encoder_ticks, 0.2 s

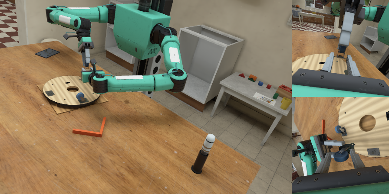R joints 85 23 -79 108 -106 62 -71, 566 93 201, 28 59 -76, -28 -71 -65, 53. L joints 73 46 -84 86 -18 72 -94, 574 115 169, -37 -92 -15, -93 37 0, 35. Torso joints 530. Base. Camera 1305 999 752, -71 -47 -52, -63 75 19
3016,2313,1144,3274,838,2748,1239,53,2884,2572,1095,3021,1841,2864,975,35,530,0,0,2048

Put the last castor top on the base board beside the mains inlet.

3016,2313,1144,3276,838,2749,1241,13,2884,2572,1095,3021,1841,2865,975,1,530,0,0,2048
